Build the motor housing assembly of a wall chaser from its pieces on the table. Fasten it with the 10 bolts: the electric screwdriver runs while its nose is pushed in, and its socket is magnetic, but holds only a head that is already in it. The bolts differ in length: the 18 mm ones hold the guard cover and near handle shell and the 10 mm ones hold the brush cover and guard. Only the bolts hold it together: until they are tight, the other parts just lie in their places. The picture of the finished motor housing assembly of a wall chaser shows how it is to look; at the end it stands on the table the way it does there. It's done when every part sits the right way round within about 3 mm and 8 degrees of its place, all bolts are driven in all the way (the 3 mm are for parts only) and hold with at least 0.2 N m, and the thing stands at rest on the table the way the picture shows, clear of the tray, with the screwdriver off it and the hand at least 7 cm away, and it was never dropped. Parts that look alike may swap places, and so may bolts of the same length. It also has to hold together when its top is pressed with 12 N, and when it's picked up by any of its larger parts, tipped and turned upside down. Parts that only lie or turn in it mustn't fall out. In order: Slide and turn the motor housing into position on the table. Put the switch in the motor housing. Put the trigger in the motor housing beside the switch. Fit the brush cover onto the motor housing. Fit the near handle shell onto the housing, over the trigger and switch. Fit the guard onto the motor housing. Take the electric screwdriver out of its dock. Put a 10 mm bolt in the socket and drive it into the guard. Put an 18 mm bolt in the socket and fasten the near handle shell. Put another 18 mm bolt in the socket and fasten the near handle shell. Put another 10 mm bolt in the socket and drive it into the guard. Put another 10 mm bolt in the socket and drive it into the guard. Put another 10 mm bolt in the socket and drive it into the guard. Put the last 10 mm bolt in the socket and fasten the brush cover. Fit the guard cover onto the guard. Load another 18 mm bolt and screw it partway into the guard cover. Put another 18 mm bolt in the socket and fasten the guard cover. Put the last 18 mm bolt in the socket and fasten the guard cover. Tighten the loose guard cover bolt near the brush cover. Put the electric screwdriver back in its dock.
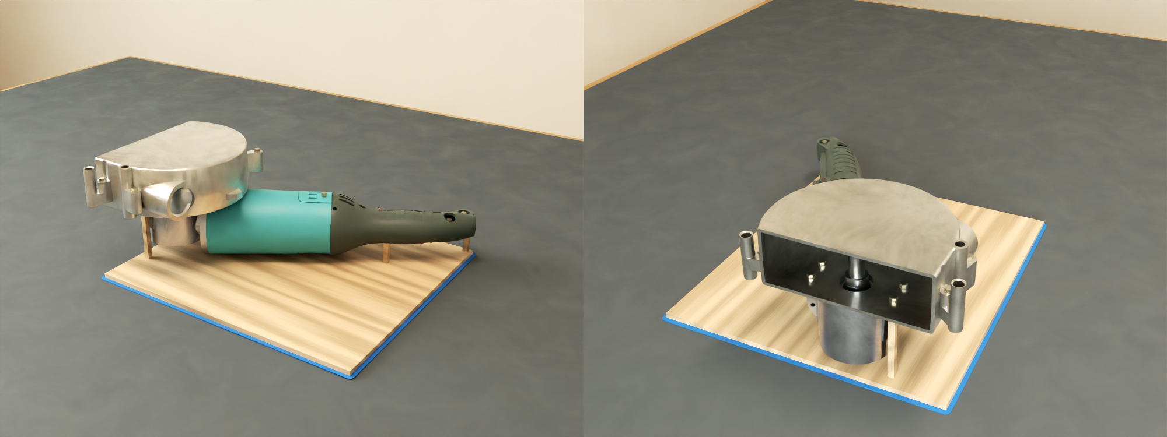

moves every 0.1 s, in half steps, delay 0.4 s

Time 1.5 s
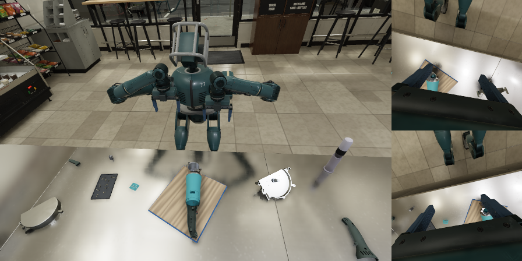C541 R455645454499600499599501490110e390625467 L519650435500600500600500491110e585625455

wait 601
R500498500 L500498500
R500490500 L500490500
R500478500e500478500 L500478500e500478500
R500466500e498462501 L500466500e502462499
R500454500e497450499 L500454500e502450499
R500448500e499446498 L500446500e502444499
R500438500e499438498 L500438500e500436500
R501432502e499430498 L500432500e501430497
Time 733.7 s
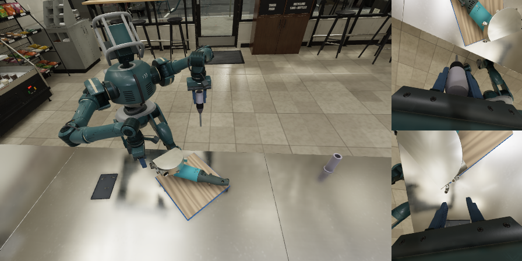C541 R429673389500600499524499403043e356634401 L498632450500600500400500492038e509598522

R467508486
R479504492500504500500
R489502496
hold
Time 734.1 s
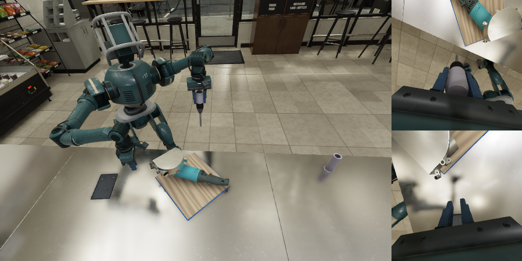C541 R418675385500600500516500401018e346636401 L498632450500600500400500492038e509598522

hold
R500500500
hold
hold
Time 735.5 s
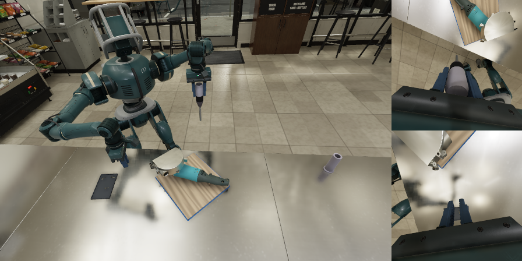C541 R413664383500600500513500401014e341626402 L498620450500600499400500492038e508588522

Re503486501
hold
hold
hold
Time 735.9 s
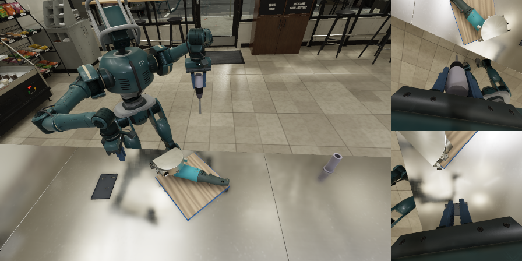C541 R412653383500600500513500401014e341614402 L498609450500600499400500492038e508577522

hold
hold
B500501497
B502504488
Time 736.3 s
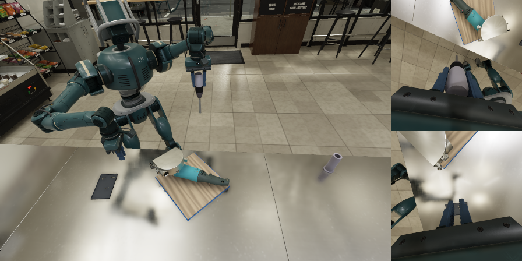C541 R413653383500600501513501401014e342612402 L498609450500600500400500492038e509574522

B505508473
B508512457
B510515444
B511518435
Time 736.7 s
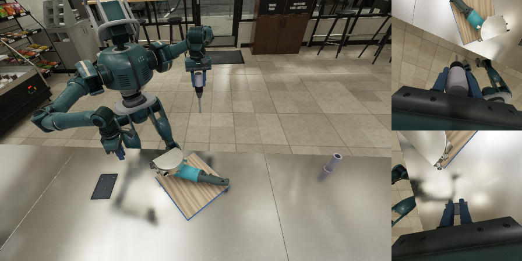C541 R412653383500600500512500401014e341612402 L498608450500600500400500493038e509574522

B512519430
B513520427
B513520427
B512519431
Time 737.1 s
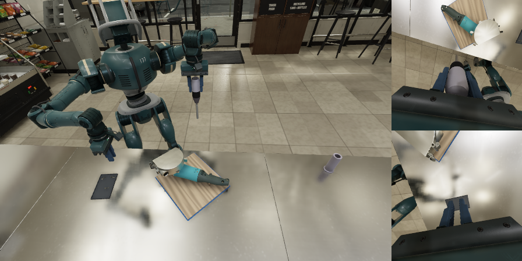C541 R399653381500600500499500400014e333612408 L494608436500600500400500506038e513574509

B511517438
B509514449
B506510463
B503506478
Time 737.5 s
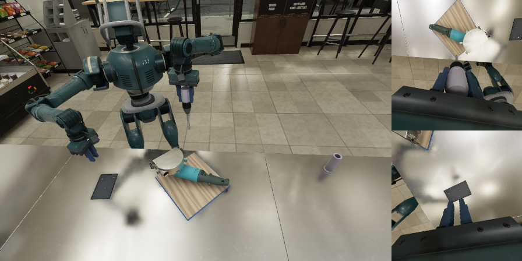C541 R379653383500600500478500403014e320612423 L483609416500600500404500527038e518574483

hold
hold
hold
hold
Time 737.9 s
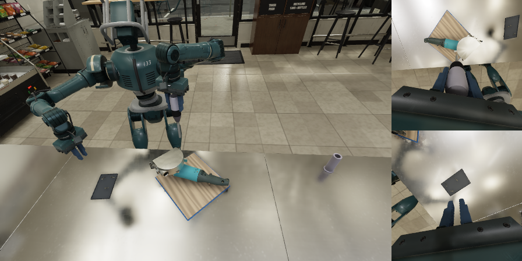C541 R366653386500600500465500407014e313612435 L474609405500600500408500540038e517574464

hold
hold
hold
hold
hold
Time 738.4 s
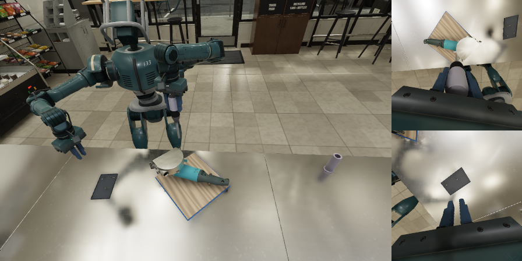C541 R366653386500600500464500407014e313612437 L473608404500600500409500541038e517574463

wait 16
R499502503500504500500
R498508505502512499500
R496520511505524497500
R495532518508538494500
R493542523511550495500
R493548527513562494500
R493554527515568495500
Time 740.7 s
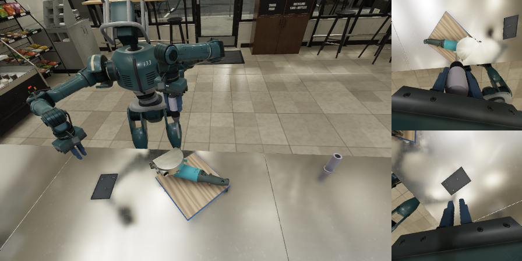C541 R366654387501600501458502409014e312613437 L473608404500600500409500541038e517574462

R492556526518570496500
R495558522519568498503
R496558520520568500500
R498558519521568502496
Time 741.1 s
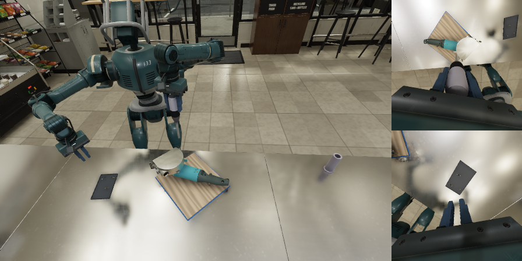C541 R364663392506599508427510432014e309617440 L473608404499600500409500541038e517574462

R497556517523568503500
R496558515524566504495
R499560512525566506500
R500562509525564506500
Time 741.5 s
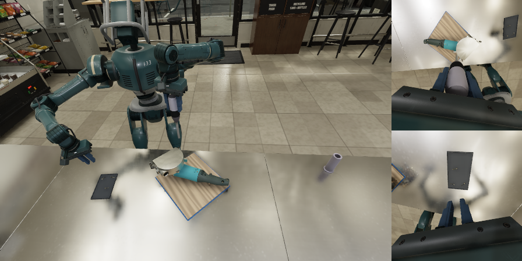C541 R363675397514598517404518478017e307622443 L473608404499600500409500541038e517574462

R497562508526562508500
R496560506521552508500
R500558504517540508500
R500554504513528505500
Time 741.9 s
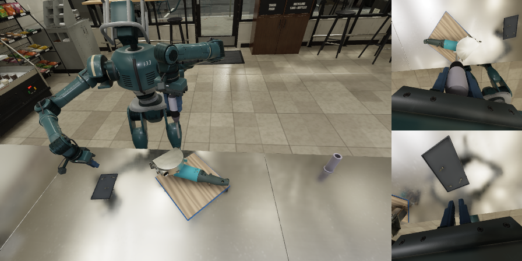C541 R363688399521594526405513529011e307628445 L473608404500600500409500541038e517574462

R502550504507516501500
R501544502
R500536500
R500524500
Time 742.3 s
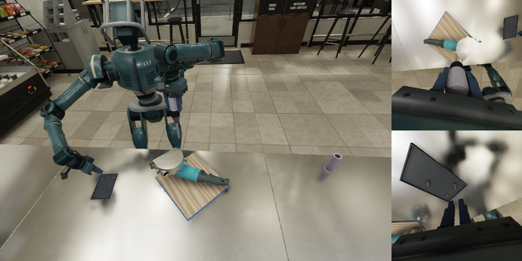C541 R363701401526591531421502561011e309633445 L473608404500600500409500541038e517574462

R500516500
hold
hold
R500500500
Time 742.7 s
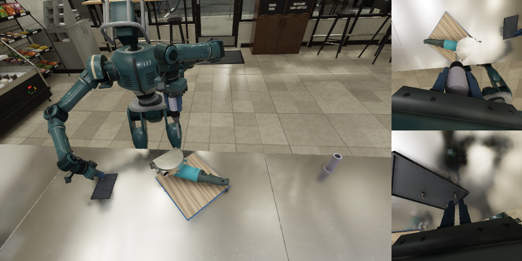C541 R363709401528591532424500565011e312637445 L473608404500600500409500541038e517574462

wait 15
R500502500
R500504500
R498508501
R498510501
R500510500
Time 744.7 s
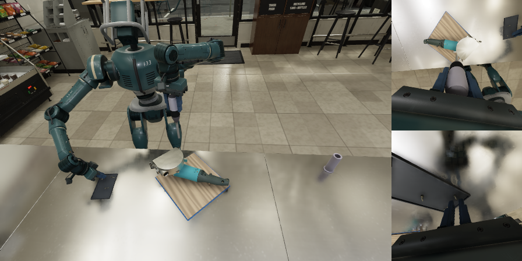C541 R363711401527591532424500565011e312638445 L473608404500600500409500541038e517574462

R500506500
R500504500
hold
R500502500500500500497
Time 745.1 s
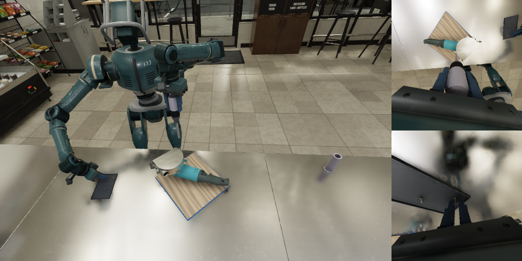C541 R363712401527591532424500565011e313638445 L473608404500600500409500541038e517574462

R500502500500500500497
R500502500500500500497
hold
R500502500500500500497
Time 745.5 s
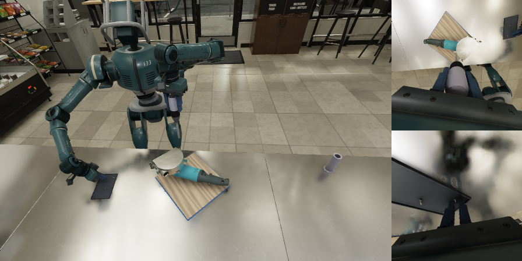C541 R363713401527591532424500565011e313639445 L473608405500600500409500541038e517574462

hold
hold
hold
hold
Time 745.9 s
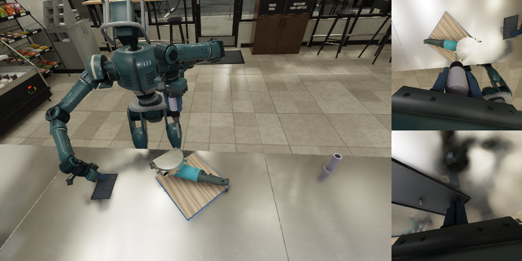C541 R363713401527591532424500565003e313639445 L473608404500600500409500541038e517574462

R502502499500500500504
hold
hold
hold
hold
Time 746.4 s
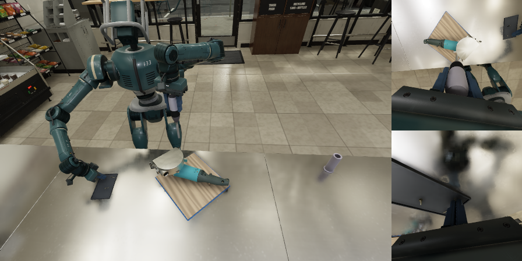C541 R363713401527591532424500565002e313639445 L473608405500600500409500541038e517574462

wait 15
R501498502
R500494500
R502482499
R504466498498496496500
R506454499494488492500
R510446498490476483500
R520444495484464474500
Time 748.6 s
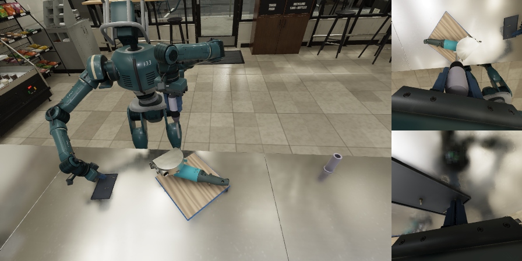C541 R363713401527591532424500565002e313639445 L473608404500600500409500541038e517574462

R526448495478454466500
R534456493474448462500
R539464493471446461500
R543468493467448462500
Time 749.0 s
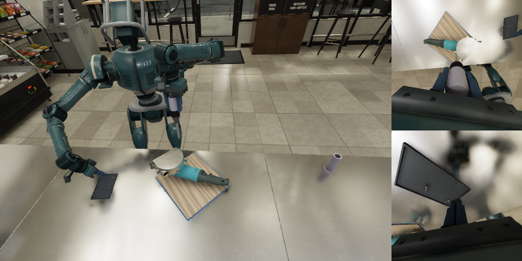C541 R364704400530590531418508557002e310636445 L473608404500600500409500541038e517574462

R547470492465448461500
R550474490463450462500
R554480488461450463500
R555484490457452465500
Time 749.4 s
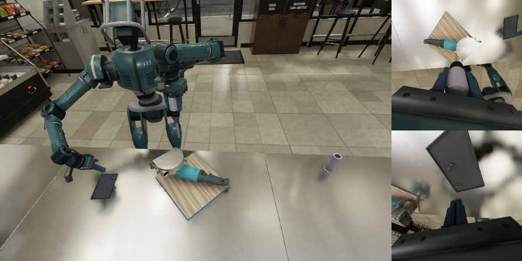C541 R371694399543586528410538521002e309635446 L473608404500600500409500541038e517574462

R553486491456454465500
R553488491453454464500
R553490491449454466500
R553492491450458468500
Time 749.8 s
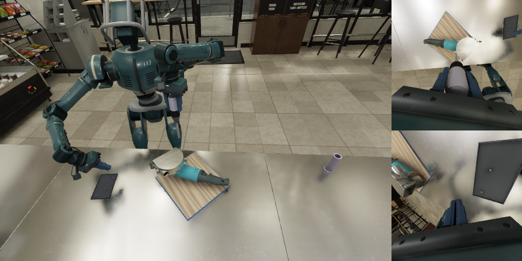C541 R381689397556579525424561475002e310637446 L473608404500600500409500541038e517574462

R555492490447460467500
R553496491446462468500
R552496489442462469500
R550498488444466473500
